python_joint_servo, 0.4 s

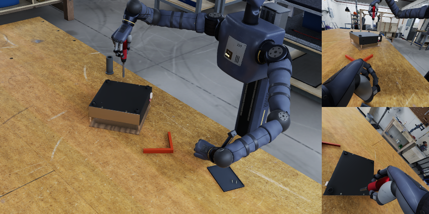R joints 85 49 -59 92 77 -88 18, 594 -255 289, -8 -4 -100, 93 35 -9, 22, tips 15 29 123, 24 66 125, 6 67 124, -10 42 56, -22 42 51. L joints 53 46 -52 52 123 -99 -53, 495 300 56, -59 -37 -72, -40 91 -13, 0, tips 18 -39 106, 19 -51 108, 6 -45 63, -10 -43 56, -22 -42 51. Torso joints 617. Base. Camera 1475 1273 1152, -49 -67 -55, -83 56 6
right.servo_j([1.489, 0.864, -1.025, 1.610, 1.341, -1.530, 0.313])
right.gripper.move(0.022)
right.move_thumb(0.015, 0.029, 0.123)
right.move_index(0.024, 0.066, 0.125)
right.move_middle(0.006, 0.067, 0.124)
right.move_ring(-0.010, 0.042, 0.056)
right.move_little(-0.022, 0.042, 0.051)
left.servo_j([0.929, 0.795, -0.907, 0.907, 2.140, -1.736, -0.923])
left.gripper.move(0.000)
left.move_thumb(0.018, -0.039, 0.106)
left.move_index(0.019, -0.051, 0.108)
left.move_middle(0.006, -0.045, 0.063)
left.move_ring(-0.010, -0.043, 0.056)
left.move_little(-0.022, -0.042, 0.051)
torso.move(0.617)
base.move(0.000, 0.000, 0.000)

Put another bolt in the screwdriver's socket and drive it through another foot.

right.servo_j([1.494, 0.778, -1.015, 1.692, 1.439, -1.532, 0.211])
right.gripper.move(0.007)
right.move_thumb(0.016, 0.048, 0.117)
right.move_index(0.022, 0.059, 0.122)
right.move_middle(0.006, 0.060, 0.122)
right.move_little(-0.021, 0.041, 0.051)
left.servo_j([0.836, 0.760, -0.873, 1.036, 2.302, -1.616, -0.637])
left.move_thumb(0.020, -0.050, 0.100)
left.move_index(0.021, -0.040, 0.100)
left.move_ring(-0.010, -0.042, 0.056)
torso.move(0.619)
